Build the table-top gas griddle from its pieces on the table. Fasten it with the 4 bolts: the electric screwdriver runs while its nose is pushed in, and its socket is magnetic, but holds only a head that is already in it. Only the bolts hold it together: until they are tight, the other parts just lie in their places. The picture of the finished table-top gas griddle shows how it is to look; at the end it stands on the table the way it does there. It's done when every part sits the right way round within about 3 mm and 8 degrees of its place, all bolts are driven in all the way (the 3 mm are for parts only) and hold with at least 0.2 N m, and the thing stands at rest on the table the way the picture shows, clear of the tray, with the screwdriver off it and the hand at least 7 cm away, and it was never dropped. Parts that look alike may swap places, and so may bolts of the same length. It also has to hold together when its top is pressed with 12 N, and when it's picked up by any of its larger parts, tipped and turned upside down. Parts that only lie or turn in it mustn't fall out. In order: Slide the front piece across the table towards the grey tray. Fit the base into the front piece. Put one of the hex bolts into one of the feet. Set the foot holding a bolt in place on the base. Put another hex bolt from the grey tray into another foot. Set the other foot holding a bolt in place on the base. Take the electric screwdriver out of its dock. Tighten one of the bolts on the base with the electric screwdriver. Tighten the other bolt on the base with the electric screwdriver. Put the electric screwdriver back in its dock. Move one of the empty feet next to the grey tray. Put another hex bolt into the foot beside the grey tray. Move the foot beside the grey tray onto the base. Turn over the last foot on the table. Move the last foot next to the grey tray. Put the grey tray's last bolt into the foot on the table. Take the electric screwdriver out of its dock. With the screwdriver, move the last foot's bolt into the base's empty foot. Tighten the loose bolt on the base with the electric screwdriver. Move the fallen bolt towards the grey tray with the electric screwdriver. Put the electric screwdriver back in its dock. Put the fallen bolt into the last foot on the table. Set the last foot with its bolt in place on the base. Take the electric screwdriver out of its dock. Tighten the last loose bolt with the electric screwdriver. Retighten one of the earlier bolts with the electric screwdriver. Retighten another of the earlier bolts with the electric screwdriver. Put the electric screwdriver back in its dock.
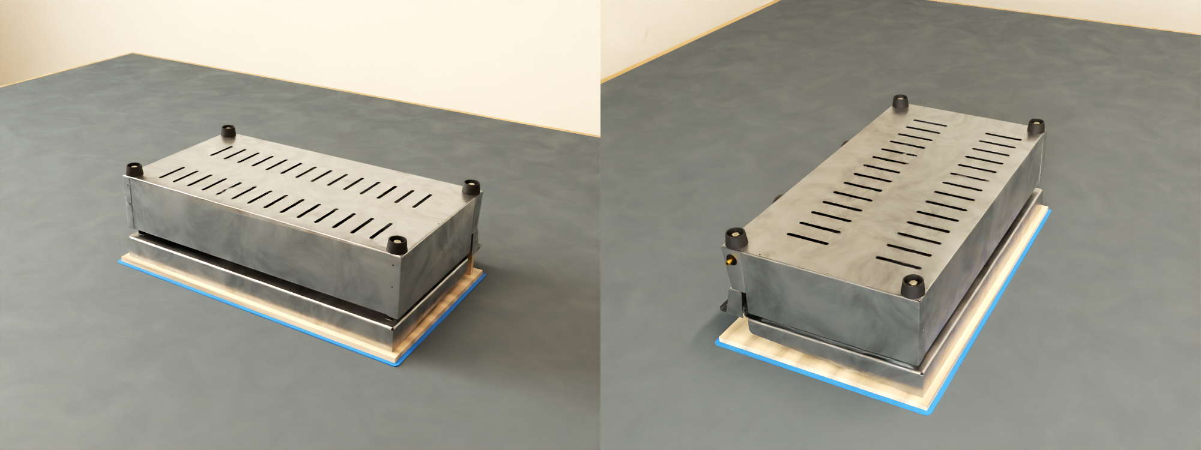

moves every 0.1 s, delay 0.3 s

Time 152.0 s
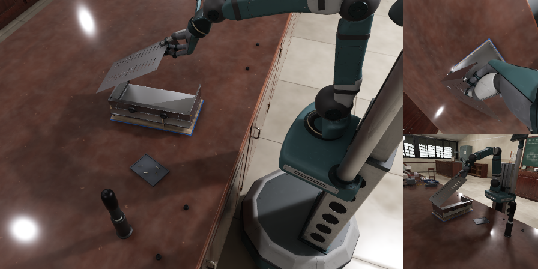C551 R471663477404526515527596508000t514540624i521552625m504552625e596603440

R513519494i500497499
R512518495501498500500t499507497
R512518496502498500500
R511517497502498500500t500507498
